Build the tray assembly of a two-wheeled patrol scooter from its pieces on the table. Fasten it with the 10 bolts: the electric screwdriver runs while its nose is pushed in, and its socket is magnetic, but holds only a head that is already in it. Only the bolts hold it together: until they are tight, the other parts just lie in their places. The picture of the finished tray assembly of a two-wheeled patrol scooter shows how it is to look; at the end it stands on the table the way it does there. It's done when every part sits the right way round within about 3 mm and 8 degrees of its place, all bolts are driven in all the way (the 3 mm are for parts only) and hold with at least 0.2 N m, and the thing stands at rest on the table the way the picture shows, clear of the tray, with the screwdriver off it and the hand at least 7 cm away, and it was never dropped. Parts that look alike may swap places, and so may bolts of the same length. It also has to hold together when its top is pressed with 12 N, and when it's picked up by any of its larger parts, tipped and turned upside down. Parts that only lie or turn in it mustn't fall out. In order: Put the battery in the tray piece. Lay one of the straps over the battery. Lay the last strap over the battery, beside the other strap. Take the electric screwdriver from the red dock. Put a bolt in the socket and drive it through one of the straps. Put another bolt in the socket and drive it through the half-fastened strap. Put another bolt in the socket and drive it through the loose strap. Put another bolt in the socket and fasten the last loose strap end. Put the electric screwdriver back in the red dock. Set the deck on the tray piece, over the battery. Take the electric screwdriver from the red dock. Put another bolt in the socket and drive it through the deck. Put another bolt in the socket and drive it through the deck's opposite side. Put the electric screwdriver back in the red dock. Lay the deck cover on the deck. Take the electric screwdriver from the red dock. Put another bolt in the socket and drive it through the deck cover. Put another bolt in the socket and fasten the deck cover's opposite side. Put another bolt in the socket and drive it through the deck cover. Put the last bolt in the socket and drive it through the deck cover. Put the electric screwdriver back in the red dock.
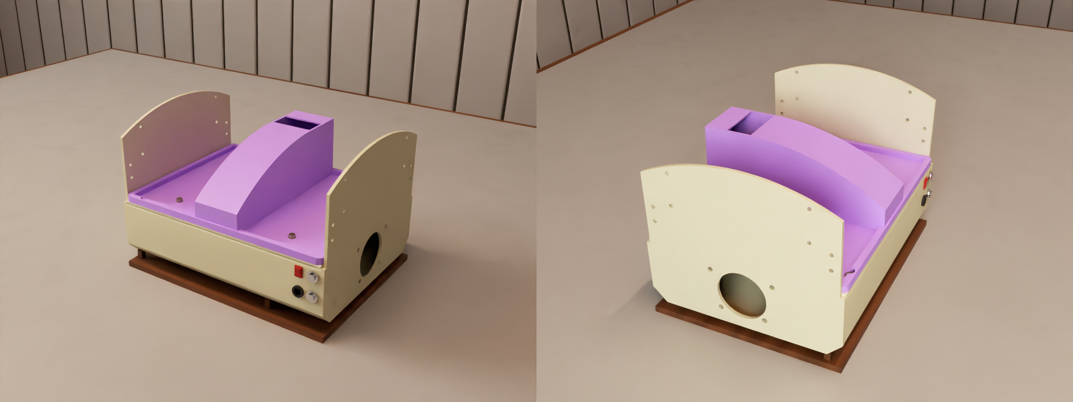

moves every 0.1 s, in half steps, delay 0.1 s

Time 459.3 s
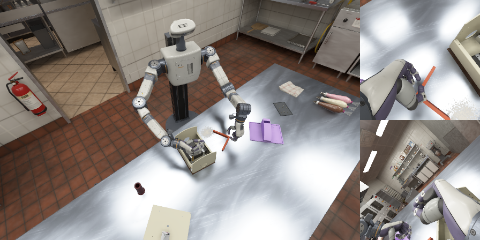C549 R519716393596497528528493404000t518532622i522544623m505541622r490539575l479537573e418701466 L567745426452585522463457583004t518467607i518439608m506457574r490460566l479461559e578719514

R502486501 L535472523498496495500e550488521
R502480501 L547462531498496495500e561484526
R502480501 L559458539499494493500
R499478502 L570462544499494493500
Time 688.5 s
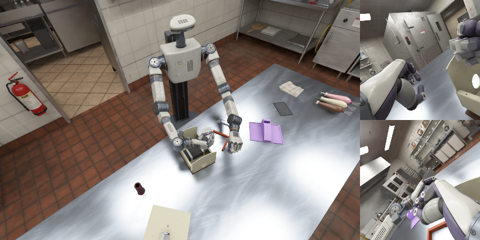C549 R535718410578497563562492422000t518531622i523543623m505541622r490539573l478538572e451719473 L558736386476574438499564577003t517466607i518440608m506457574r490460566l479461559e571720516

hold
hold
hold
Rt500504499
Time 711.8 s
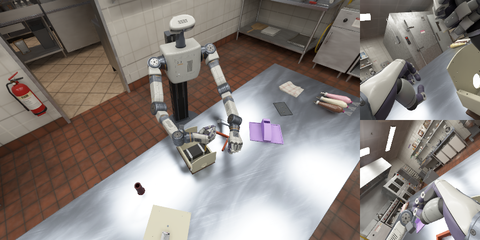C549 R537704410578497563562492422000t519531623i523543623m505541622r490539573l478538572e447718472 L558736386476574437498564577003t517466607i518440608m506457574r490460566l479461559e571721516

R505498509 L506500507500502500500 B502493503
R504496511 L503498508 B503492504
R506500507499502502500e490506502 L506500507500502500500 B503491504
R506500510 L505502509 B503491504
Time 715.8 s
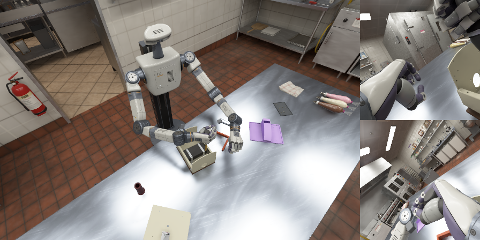C549 R537704411578497563562492422000t518531622i523543623m505541622r490539573l478538572e418731442 L559736387476575438499564577003t517466607i518440608m506457574r490460566l479461559e553727513

hold
hold
hold
hold
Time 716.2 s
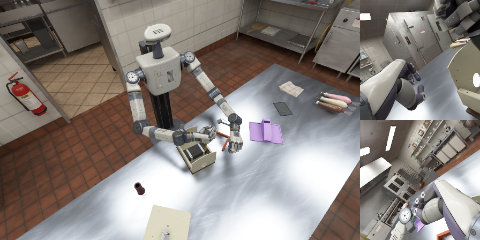C549 R537704411578497563562492422000t518531622i523543623m505541622r490539573l478538572e417731442 L559736387476575438499564577003t517466607i518440608m506457574r490460566l479461559e553727513

hold
hold
hold
hold
hold
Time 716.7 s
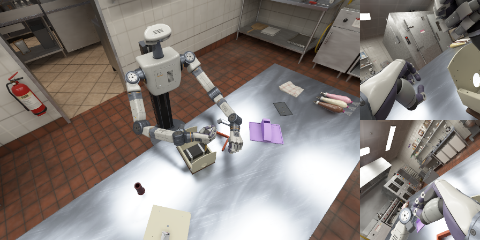C549 R537704411578497563562492422000t518531622i523543623m505541622r490539573l478538572e417731442 L559736387476575438499564577003t517466607i518440608m506457574r490460566l479461559e553727513

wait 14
Rt502504499
hold
hold
hold
hold
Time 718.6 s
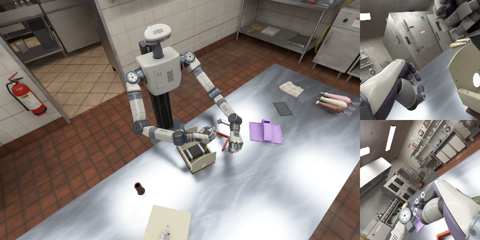C549 R537704411578497563562492422000t519531622i523543623m505541622r490539573l478538572e417731442 L559736387476575438499564577003t517466607i518440608m506457574r490460566l479461559e553727513

hold
hold
Rt501504499
hold
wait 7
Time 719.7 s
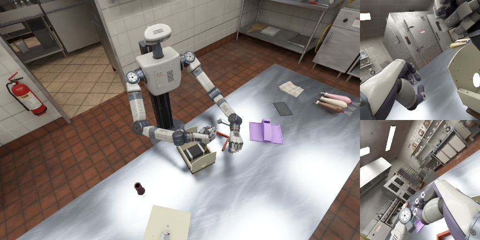C549 R537704411578497563562492422000t519531622i523543623m505541622r490539573l478538572e417731442 L559736387476575438499564577003t517466607i518440608m506457574r490460566l479461559e553727513

Rt500504499
hold
hold
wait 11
Ri498496498
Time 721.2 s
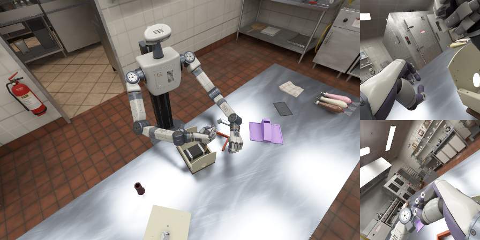C549 R537704411578497563562492422000t518531622i523543623m505541622r490539573l478538572e417731442 L559736387476575438499564577003t517466607i518440608m506457574r490460566l479461559e553727513

hold
hold
Ri499498499
hold
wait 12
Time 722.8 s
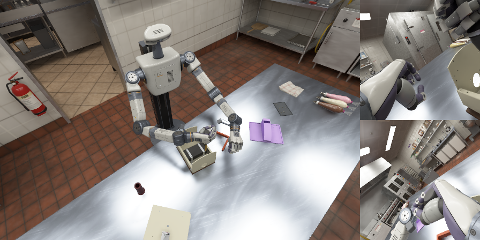C549 R537704411578497563562492422000t518531622i522542623m505541622r490539573l478538572e417731442 L559736387476575438499564577003t517466607i518440608m506457574r490460566l479461559e553727513

hold
hold
hold
hold
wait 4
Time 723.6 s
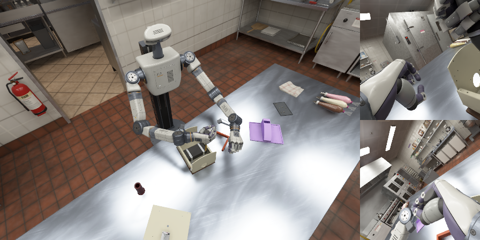C549 R537704411578497563562492422000t518531622i522542623m505541622r490539573l478538572e417731442 L559736387476575438499564577003t517466607i518440608m506457574r490460566l479461559e553727513

hold
R498500499499496502500
R496500500499492502500
R494500499499486502500
R492502498499482502500
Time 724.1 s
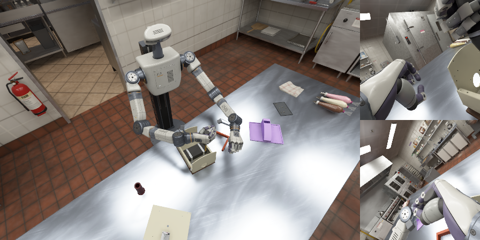C549 R536704411574498567567493426000t518531622i522542623m505541622r490539573l478538572e419730442 L559736387476575438499564577003t517466607i518440608m506457574r490460566l479461559e553727513

R490504498501478503500
R490506498501478503500
R492512498500480500500
R494520499500484500500
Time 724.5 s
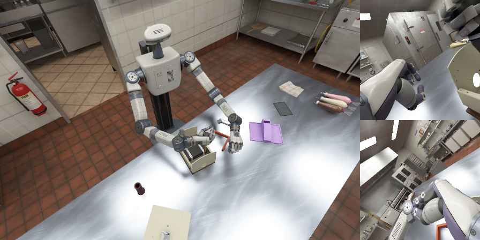C549 R534706411563497578578494437000t518531622i522542623m505541622r490539573l478538572e423727441 L559736387476575438499564577003t517466607i518440608m506457574r490460566l479461559e553727513

R496526500499490502500
R497530501
R499532502
R499528502
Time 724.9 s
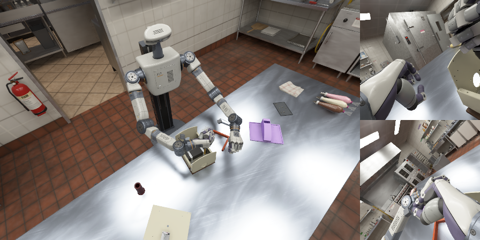C549 R533713411559497581580494441000t518531622i522542623m505541622r490539573l478538572e425728442 L559736387476575438499564577003t517466607i518440608m506457574r490460566l479461559e553727513

R499518502
R499510502
hold
hold
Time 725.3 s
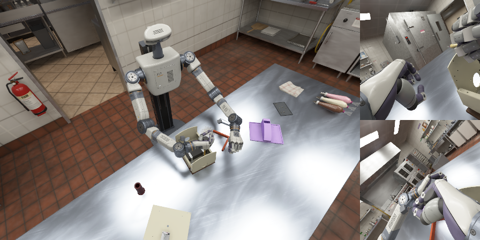C549 R533716412559497581580494441000t518531622i522542623m505541622r490539573l478538572e425729442 L559736387476575438499564577003t517466607i518440608m506457574r490460566l479461559e553727513

hold
hold
hold
hold
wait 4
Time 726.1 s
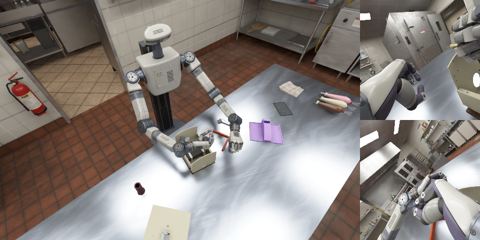C549 R533716412559497581580494441000t518531622i522542623m505541622r490539573l478538572e425729442 L559736387476575438499564577003t517466607i518440608m506457574r490460566l479461559e553727513

hold
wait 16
Rt500504500
hold
hold
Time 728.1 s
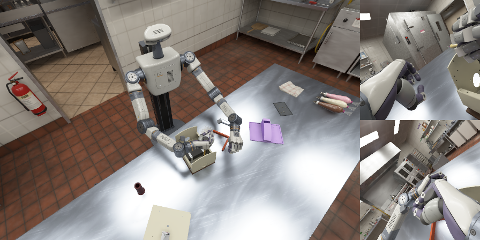C549 R533716412559497581580494441000t518531622i522542623m505541622r490539573l478538572e425729442 L559736387476575438499564577003t517466607i518440608m506457574r490460566l479461559e553727513

Rt501505499
hold
hold
hold
hold
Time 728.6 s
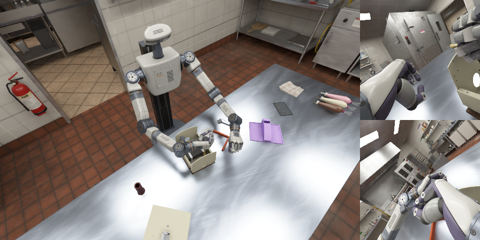C549 R533716412559497581580494441000t518531623i522543623m505541622r490539573l478538572e425729442 L559736387476575438499564577003t517466607i518440608m506457574r490460566l479461559e553727513

hold
hold
hold
hold
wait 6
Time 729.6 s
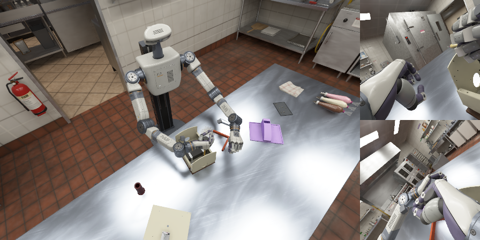C549 R533716411559497581580494441000t518531623i522543623m505541622r490539573l478538572e425729442 L559736387476575438499564577003t517466607i518440608m506457574r490460566l479461559e553727513

hold
hold
hold
hold
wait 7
